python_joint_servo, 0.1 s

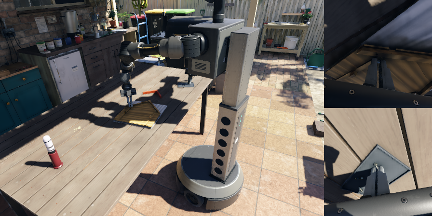R joints 70 55 -110 105 -43 -7 45, 416 -309 18, 1 31 -95, -100 4 0, 2. L joints 85 19 -132 67 -66 17 -74, 527 323 43, -26 17 -95, -54 -84 0, 6. Torso joints 784. Base. Camera -474 1141 767, 56 -65 -51, -78 -63 -4
right.servo_j([1.226, 0.956, -1.923, 1.827, -0.757, -0.127, 0.788])
right.gripper.move(0.002)
left.servo_j([1.490, 0.334, -2.296, 1.164, -1.151, 0.300, -1.284])
left.gripper.move(0.006)
torso.move(0.784)
base.move(0.000, 0.000, 0.000)

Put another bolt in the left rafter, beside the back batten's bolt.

right.servo_j([1.226, 0.954, -1.923, 1.826, -0.757, -0.127, 0.788])
right.gripper.move(0.000)
left.servo_j([1.493, 0.336, -2.302, 1.181, -1.148, 0.276, -1.339])
left.gripper.move(0.000)
